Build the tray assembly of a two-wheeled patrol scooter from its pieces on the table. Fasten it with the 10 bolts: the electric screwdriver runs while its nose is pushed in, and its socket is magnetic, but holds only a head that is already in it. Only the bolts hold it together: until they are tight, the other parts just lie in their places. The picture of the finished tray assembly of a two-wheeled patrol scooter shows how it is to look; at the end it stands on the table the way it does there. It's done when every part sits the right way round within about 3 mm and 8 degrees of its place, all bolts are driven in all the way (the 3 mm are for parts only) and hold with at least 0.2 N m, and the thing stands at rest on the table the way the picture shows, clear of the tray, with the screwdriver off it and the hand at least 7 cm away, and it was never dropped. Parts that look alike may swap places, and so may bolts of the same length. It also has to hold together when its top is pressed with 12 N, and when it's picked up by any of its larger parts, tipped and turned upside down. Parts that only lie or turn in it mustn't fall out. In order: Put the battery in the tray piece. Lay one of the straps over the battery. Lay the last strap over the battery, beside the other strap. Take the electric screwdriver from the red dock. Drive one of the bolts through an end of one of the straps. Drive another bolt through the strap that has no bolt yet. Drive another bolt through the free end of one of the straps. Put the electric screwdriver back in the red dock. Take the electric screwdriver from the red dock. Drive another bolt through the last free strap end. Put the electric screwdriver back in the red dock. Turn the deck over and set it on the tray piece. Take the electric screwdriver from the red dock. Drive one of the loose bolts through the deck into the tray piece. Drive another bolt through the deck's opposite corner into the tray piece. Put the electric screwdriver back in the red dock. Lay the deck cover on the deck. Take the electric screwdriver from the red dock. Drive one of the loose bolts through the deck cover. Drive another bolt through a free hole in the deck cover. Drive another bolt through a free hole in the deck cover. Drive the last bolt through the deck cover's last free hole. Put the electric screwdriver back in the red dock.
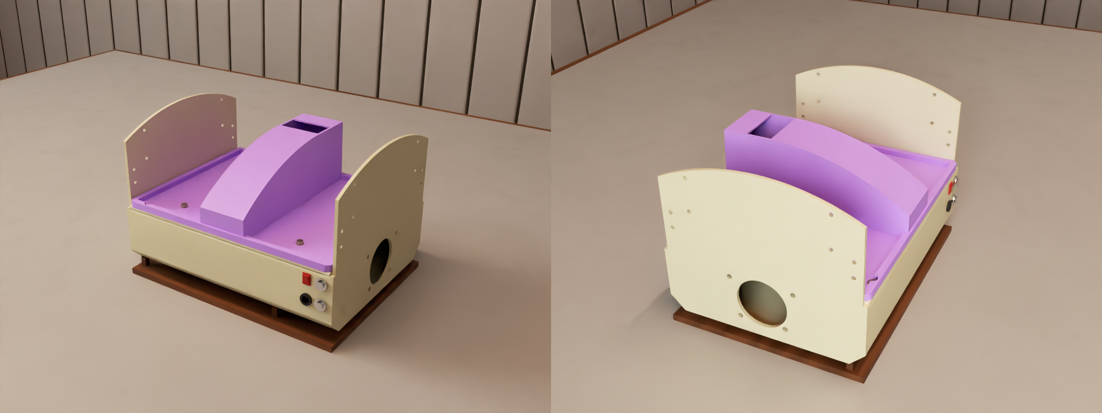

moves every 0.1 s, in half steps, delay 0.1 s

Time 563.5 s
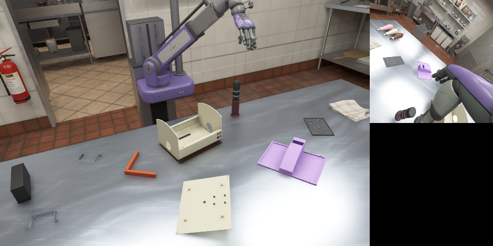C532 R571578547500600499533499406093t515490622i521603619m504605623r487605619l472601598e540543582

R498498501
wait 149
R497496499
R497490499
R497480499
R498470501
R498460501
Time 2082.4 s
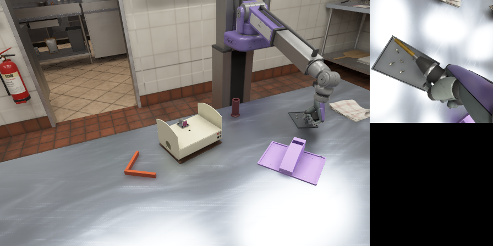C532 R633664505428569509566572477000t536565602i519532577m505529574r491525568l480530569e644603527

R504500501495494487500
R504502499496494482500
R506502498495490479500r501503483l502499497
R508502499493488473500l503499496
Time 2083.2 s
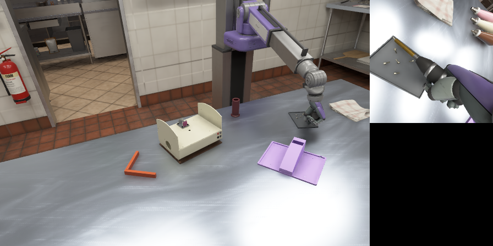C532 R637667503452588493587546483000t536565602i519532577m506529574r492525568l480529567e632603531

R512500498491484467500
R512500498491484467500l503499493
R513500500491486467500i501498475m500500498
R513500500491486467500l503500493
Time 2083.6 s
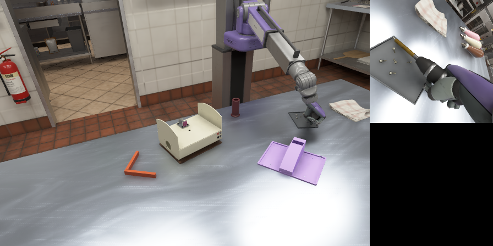C532 R640668502473595484596525491000t536565602i519532577m506529574r492525568l480528566e624606532

R512498498491486467500r500503485
R512498498492486469500l503500493
R509498501492490475500
R504496501l504500492
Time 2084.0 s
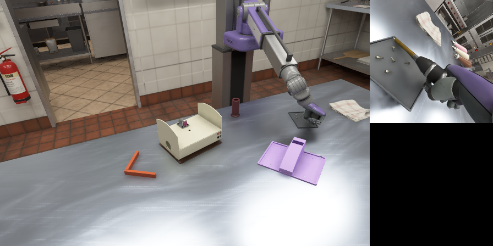C532 R643668501493597478600507499000t536565602i519532577m505529574r492525568l480528565e618609532

hold
hold
Ri500498476l503501492
hold
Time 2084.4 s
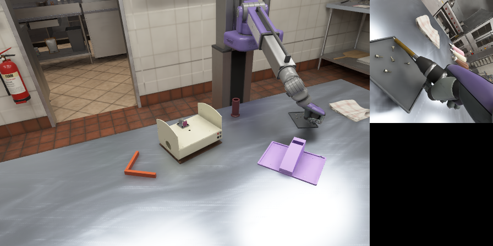C532 R643668501496597477600504500000t536565602i519532577m505529574r492526568l480528565e616610532

hold
hold
Rr500504486l504501492
Rt498509494m501501498
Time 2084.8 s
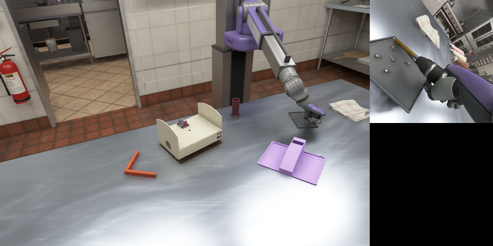C532 R643668501496597477600504500000t536565602i519532577m505529574r492526569l480528565e616610532

hold
R499496498500500500500
R498494494m500500498l505501492
R496494489
R494492487l505502492
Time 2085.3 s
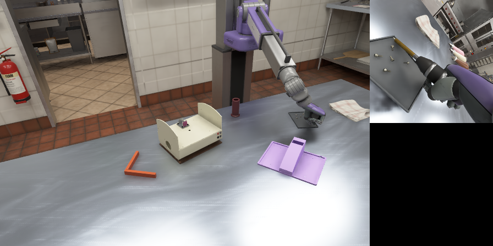C532 R643668500496597477600504500000t536565602i519532577m506529574r492526569l480528565e616610531

R495492491
hold
Ri499498476l505502491
hold
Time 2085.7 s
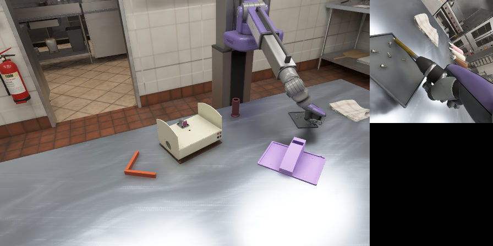C532 R642667498496597476600504500000t536565602i519532577m506529574r492526569l481529565e615610530

hold
hold
Rm499500498
Rr500503485l504502491
hold
Ri500498476
Rl503501491
hold
Rm501499498l502501492
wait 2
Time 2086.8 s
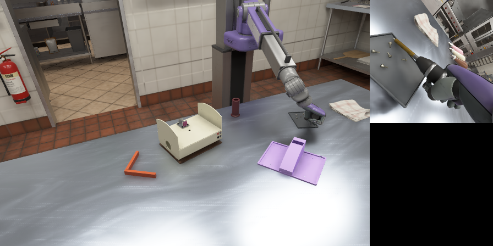C532 R642667498496597476600504500000t536565603i519532577m506528574r492526569l479528564e615610530

Rt497509495
hold
hold
Ri501498476m500500498
hold
hold
hold
Rl502500493
hold
Rt498509494m500501498
Rl503501493
Ri500498476
hold
hold
Rt497509494l503500493
hold
hold
Rm500500498
Rt498509494
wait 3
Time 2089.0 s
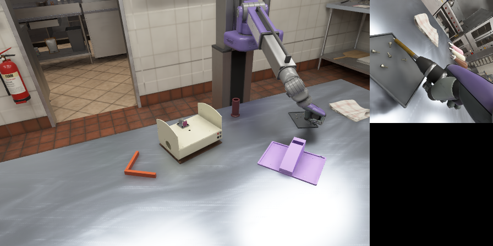C532 R642667498496597476600504500000t536565602i519532577m506529574r492526569l480528564e615610530

hold
hold
Rm501499498
hold
hold
hold
Rm500500498
hold
Ri499498476
hold
hold
Rl504500493
hold
Ri500498476m499500498
Rl503501494
Rm500501498
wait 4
Rm500500498
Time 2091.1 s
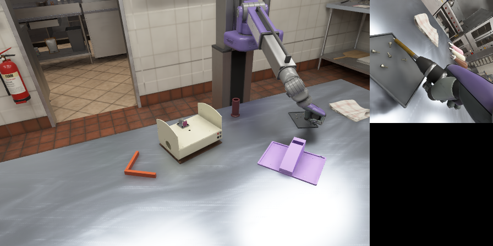C532 R642667498496597476600504500000t536565602i519532577m505529574r492526569l480528564e615610530

Ri501498476
hold
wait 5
Ri500498476
hold
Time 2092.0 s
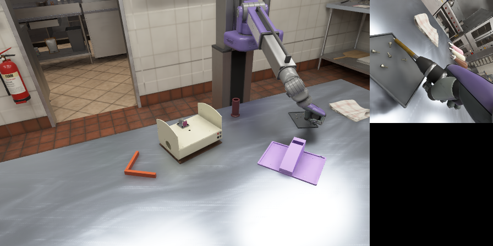C532 R642667498496597476600504500000t536565602i519532577m505529574r492526569l480528564e615610530

hold
Rm500499498
R499492503
R498486501
R496480501
R494476500501500502500
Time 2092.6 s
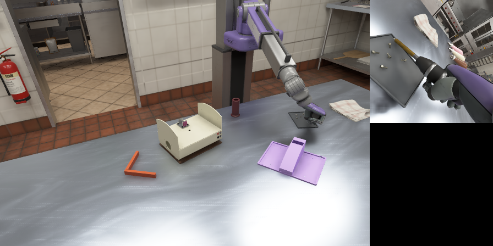C532 R642666498496597476600504500000t536565602i519532577m505528574r492526569l480528564e615608530

R487476500499502503500m501500498l503502494
R483476499r501503484
R479480501496502501500
R477480501497502503500i499498476l503501494
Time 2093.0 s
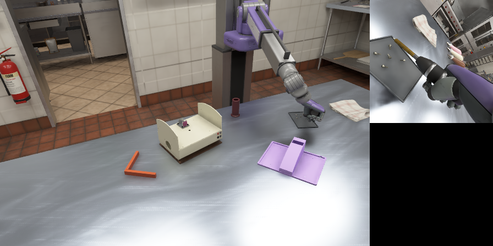C532 R639662498494597475600505499000t536565602i519532577m506529574r492526569l479529564e613605531

R475480500497504503500
R468476498495504504500
R457474498493504504500t497509494
R442470498492506507500m500501498
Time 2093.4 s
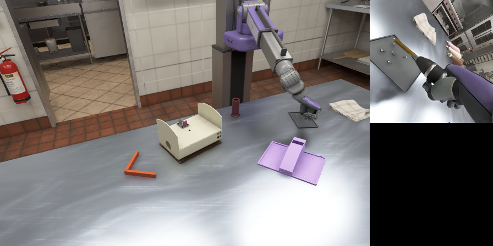C532 R633658497491595471600508496000t536565602i519532577m506529574r492526569l479529564e609601533

R425466498490508508500i500498476
R413460498487510511500r500503484l503500494
R404456497485510511500m499500498
R399454496483512512500
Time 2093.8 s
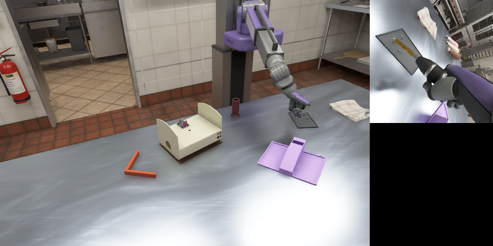C532 R616651496483592464598514489000t536566601i519532577m506529574r492526568l479528564e598595538

R398456499483512512500
R396454499483512512500
R397454501484512514500
R398456503484512514500i501498476m501500498
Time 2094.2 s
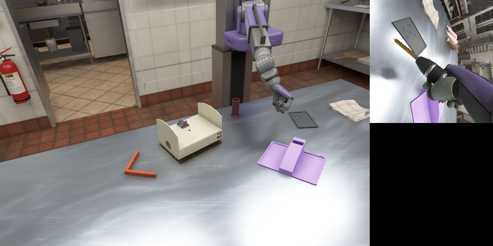C532 R594642495472585455596520479000t536566601i519532577m505529574r492526568l479528564e585588544

R399456502482512515500
R398454505481512513500
R399456507481512513500
R399454507482514515500
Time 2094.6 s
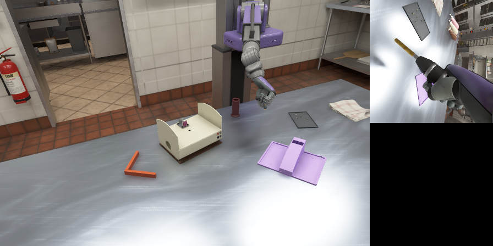C532 R574634496461575447592525469000t536566601i519532577m506529574r492526569l479528561e573583552

R399454507482514515500l504501499
R399454507484514514500
R397456508481512513500l504501500
R397456508481512513500i500498476m500499497l505501500
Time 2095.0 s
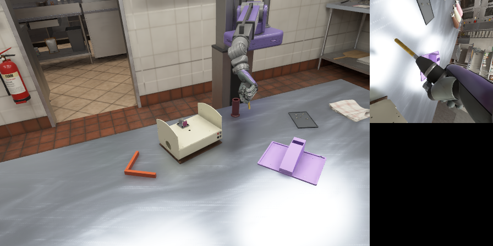C532 R552625497449564442586529457000t536566601i519532577m506529574r492526569l480528561e562579558

R400456511482514515500l504501500
R405456511482514515500l504501500
R413460511483512512500l504501501
R429468507487510511500l505501501
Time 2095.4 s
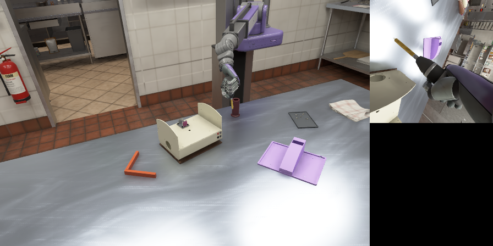C532 R533616499439551439579530446000t536566601i519532577m506529574r492526569l480528562e551577564

R449478505490508508500l505502501
R472486503493504504500t498509494
R488492502l504502501
Rl503502501
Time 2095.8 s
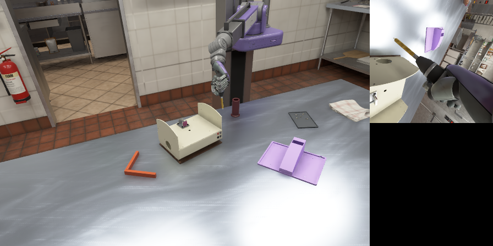C532 R525613499435545439576530442000t536566601i519532577m506529574r492526569l481528563e547577565

hold
Rm500500498l503502501
Ri499498476
Rl504502501
Rr499503484
hold
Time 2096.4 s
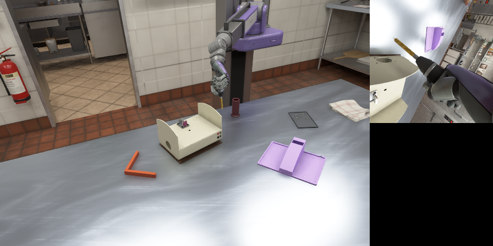C532 R525613499435545439576530442000t536566601i519532577m506529574r492526569l481529564e547577565

Rl504502501
B495503500
Ri500498476m499500497 B487507500
R503494508 B484509500
hold
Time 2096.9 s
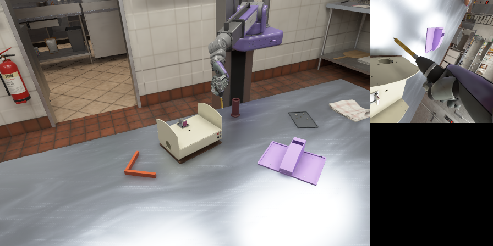C532 R526613503435545439576530442000t536566601i519532577m505529574r492526569l481529564e548576570

hold
hold
Rm501500498
hold
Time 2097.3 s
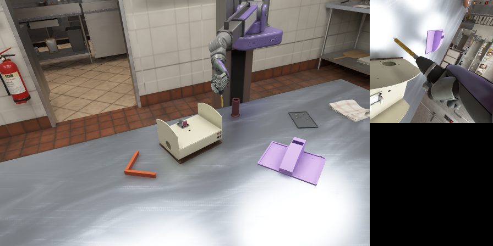C532 R526614504435545439576530442000t536566601i519532577m505529574r492526569l481529564e548577571

hold
hold
Ri501498476
Rr500502483l504502501
hold
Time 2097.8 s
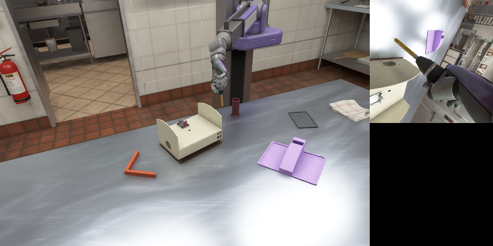C532 R526613504435545439576530442000t536566602i519532577m506529574r492526569l481529564e548577571

hold
Rm500500497
Ri500498476
Rt497509495
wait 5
Rr499502483
hold
R494490502500500500500i499498476
R484482503498502501500
R470466506495504504500
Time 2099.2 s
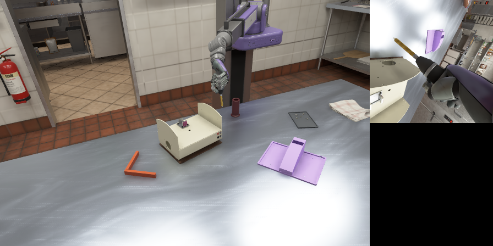C532 R525612504434544439575530442000t536565602i519532577m506529574r492526569l481529565e547576571

R456452508491506505500t498509494
R448444509489508506500
R446444508490508508500
R452450508492506507500i500498476
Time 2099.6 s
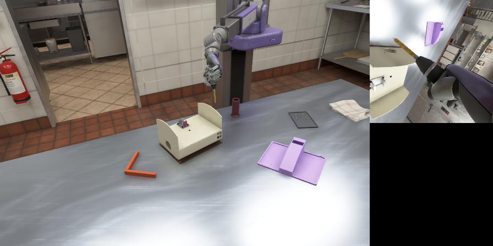C532 R515602506430537439571530436000t536565602i519532577m506529574r492526569l481529565e542571573

R460458507493506504500
R468464505493504504500
R474468505493504504500r499502482
R474472505495504504500
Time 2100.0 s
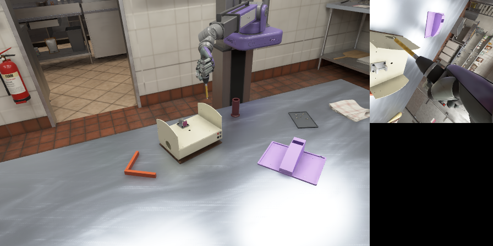C532 R508596506427532439568529433000t536565602i519532577m506529574r492526569l481529565e539568574

R475474506495504504500
R472478505495504504500
R472484505495504504500i501498476
R472492505493504504500
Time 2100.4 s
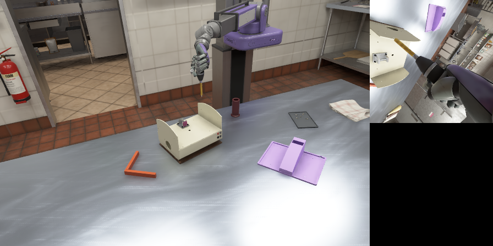C532 R502591507424527441565528430000t536565602i519532576m506529574r492526569l481529565e535566576

R472500505493504504500
R475510506494504502500
R479520505496504501500
R484528503
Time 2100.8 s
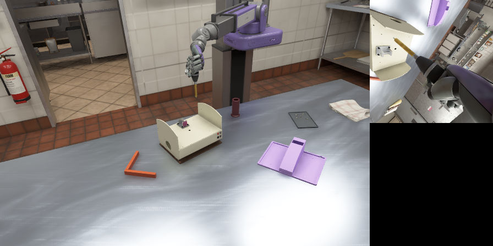C532 R496593508422523442563527427000t536565602i519532576m506529574r492526569l481529565e532570577

R491530503499502503500t497508495i500498476r500502482
R495532504
R497534503
R499532503
